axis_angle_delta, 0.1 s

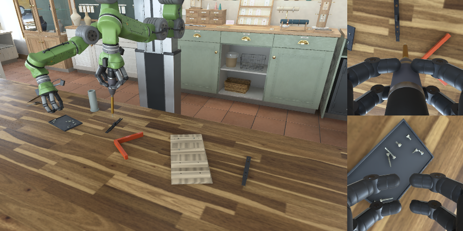R 549 -200 62, 15 44 -88, 77 51 38, 10, tips 18 -13 131, 18 13 131, -18 13 130, -18 -13 130. L 530 141 239, -7 -18 -98, -11 98 -17, 10, tips 19 13 129, 18 -13 130, -18 -11 130, -18 12 130. Base. Camera 1277 778 589, -80 -39 -46, -43 90 -1

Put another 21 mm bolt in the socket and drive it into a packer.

right position: 0.5 -0.6 -0.4; rotation: -0.10 0.43 -0.90 23.4; thumb: 0.0 0.0 0.0; index: 0.0 0.1 -0.1; middle: 0.0 0.1 0.0; ring: 0.0 0.1 0.0
left position: -0.1 4.8 -0.5; rotation: 0.73 -0.33 -0.60 2.5; gripper: 0.0; thumb: -0.1 -0.4 -0.2; index: 0.1 0.8 -0.5; middle: 0.0 0.6 -0.4; ring: 0.0 -0.7 -0.3
base: 0.0 0.0 0.0
